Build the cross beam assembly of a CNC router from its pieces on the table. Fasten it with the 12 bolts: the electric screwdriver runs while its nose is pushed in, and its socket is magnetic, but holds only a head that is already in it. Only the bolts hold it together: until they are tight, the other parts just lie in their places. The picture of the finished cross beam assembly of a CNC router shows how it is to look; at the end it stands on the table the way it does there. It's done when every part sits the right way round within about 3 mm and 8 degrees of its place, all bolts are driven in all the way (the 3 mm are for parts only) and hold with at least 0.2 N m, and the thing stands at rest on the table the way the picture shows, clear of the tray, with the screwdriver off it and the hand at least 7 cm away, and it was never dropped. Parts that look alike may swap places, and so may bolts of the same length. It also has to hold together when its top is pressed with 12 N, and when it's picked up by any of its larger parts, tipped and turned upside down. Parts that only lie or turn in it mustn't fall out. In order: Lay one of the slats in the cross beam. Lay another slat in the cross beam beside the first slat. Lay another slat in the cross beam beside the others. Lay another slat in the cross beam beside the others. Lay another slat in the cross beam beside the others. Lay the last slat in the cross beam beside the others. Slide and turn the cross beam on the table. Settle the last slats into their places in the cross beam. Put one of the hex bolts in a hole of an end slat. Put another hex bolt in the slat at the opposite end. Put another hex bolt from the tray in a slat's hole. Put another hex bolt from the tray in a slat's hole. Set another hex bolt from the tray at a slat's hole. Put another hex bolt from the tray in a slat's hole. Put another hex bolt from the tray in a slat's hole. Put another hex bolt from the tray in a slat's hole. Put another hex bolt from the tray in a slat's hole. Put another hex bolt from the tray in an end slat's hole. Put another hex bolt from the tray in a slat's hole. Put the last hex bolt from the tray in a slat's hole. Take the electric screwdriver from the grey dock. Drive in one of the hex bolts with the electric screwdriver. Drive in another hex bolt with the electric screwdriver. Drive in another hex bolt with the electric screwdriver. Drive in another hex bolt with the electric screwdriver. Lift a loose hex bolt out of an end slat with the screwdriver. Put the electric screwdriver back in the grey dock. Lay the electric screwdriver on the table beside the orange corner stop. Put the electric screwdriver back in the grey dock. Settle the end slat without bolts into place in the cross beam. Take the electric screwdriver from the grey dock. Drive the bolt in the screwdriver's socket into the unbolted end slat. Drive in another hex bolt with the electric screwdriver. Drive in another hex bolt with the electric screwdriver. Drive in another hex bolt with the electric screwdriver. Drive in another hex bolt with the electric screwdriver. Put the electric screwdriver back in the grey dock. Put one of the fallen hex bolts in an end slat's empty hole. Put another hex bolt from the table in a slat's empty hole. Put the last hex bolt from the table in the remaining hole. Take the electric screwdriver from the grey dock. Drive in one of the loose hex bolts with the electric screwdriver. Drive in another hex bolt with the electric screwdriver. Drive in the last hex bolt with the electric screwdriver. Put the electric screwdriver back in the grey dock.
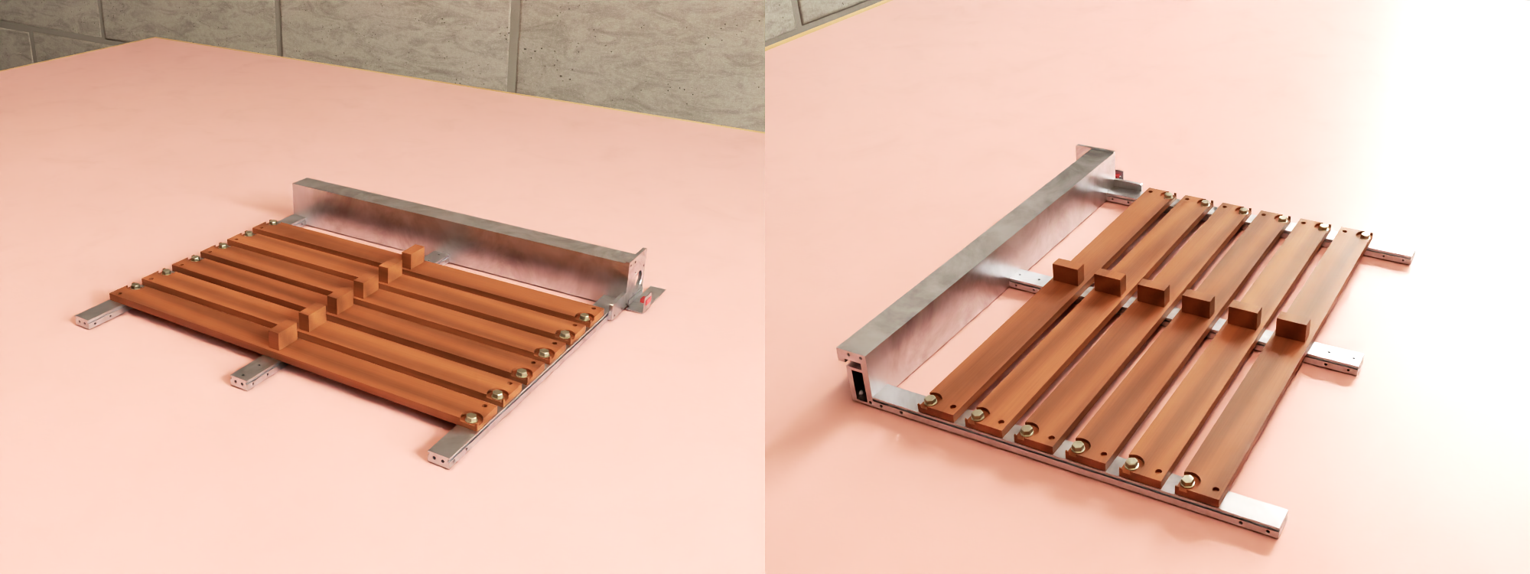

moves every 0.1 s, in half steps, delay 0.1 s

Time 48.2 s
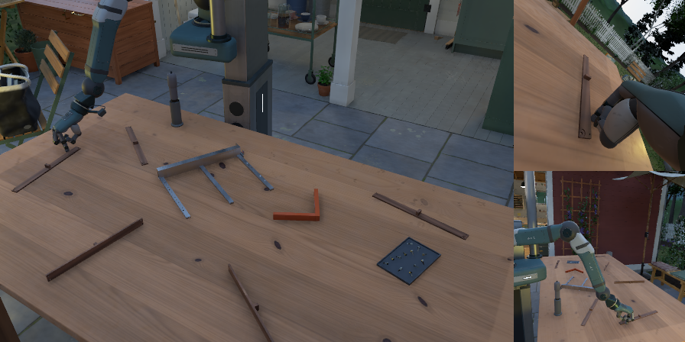C534 R332712613488599490424485436000t521544581i518547624m506544575e390588667

R545500478500492500500
R544500476500492500500
R545500474500492500500
R534494479502494499500
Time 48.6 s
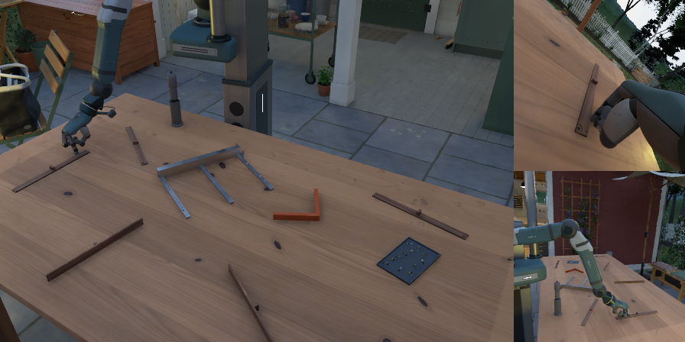C534 R341712609488599489429484432000t521544581i518547624m506544575e393586664

R514482492
R494464489500500500500
R480448467
R478450460500498500500
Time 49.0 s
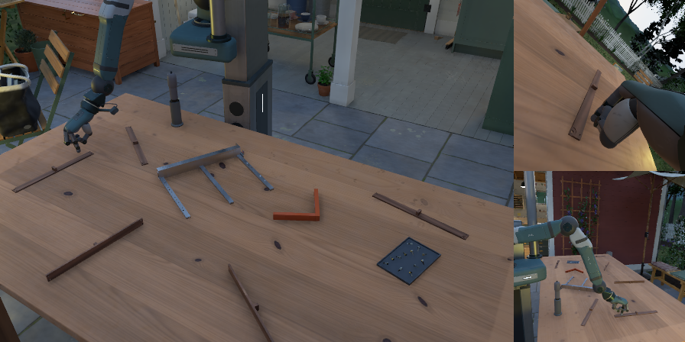C534 R343707605489599489430485430000t521544581i518547624m506544575e396582663

R488474477
hold
R500498500
hold
